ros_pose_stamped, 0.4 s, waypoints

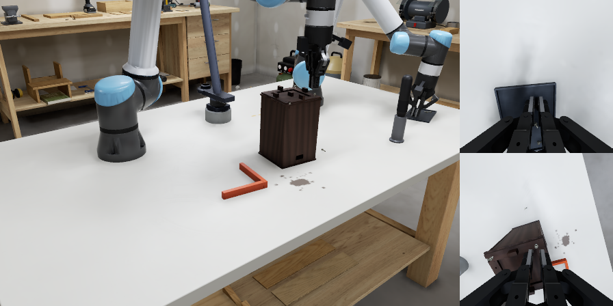R 450 11 247, 0 0 -100, 90 -44 0, 11. L 449 613 31, -12 -3 -99, -96 -26 12, 6. Camera 1212 -871 544, -72 55 -42, 61 79 0
right_pose: {position: {x: 0.4505, y: 0.0110, z: 0.2472}, orientation: {x: 0.847, y: 0.531, z: -0.001, w: 0.002}}
right_gripper: {position: 0.0110}
left_pose: {position: {x: 0.4491, y: 0.6129, z: 0.0315}, orientation: {x: 0.793, y: -0.606, z: -0.036, w: 0.050}}
left_gripper: {position: 0.0061}

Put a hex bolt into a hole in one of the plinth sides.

right_pose: {position: {x: 0.4505, y: 0.0110, z: 0.2488}, orientation: {x: 0.847, y: 0.531, z: -0.001, w: 0.002}}
left_pose: {position: {x: 0.4492, y: 0.6131, z: 0.0318}, orientation: {x: 0.793, y: -0.606, z: -0.036, w: 0.049}}
left_gripper: {position: 0.0070}
